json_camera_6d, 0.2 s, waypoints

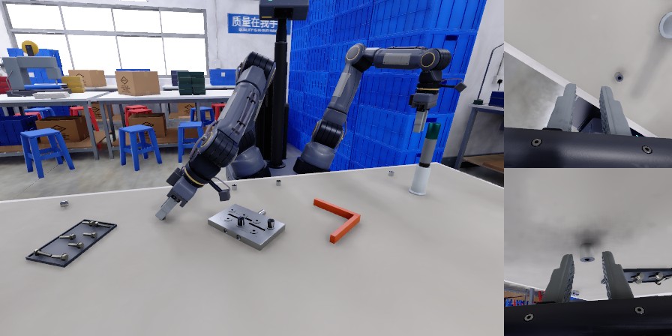R -227 108 668, -67 68 28, -2 36 -93, 30. L 589 -140 916, -1 94 35, -73 24 -65, 25. Base. Camera 369, 0 -93 -36
{"right": {"position": [-0.227, 0.108, 0.668], "rotation": [0.738, 0.636, 0.226, -0.025, 0.360, -0.933], "gripper": 0.030}, "left": {"position": [0.589, -0.140, 0.916], "rotation": [0.688, 0.259, -0.677, -0.725, 0.238, -0.646], "gripper": 0.025}, "base": [0.000, 0.000, 0.000]}

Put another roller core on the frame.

{"right": {"position": [-0.227, 0.115, 0.671], "rotation": [0.738, 0.636, 0.225, -0.025, 0.359, -0.933], "gripper": 0.030}, "left": {"position": [0.589, -0.140, 0.916], "rotation": [0.688, 0.259, -0.678, -0.725, 0.238, -0.646], "gripper": 0.025}, "base": [0.000, 0.000, 0.000]}
